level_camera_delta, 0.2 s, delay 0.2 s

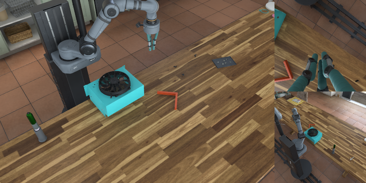R 55 1008 1360, 0 100 1, -38 -1 92, 13. Base. Camera 1205, -3 72 69, 100 4 0

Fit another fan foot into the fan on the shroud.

R500500500 B501607501
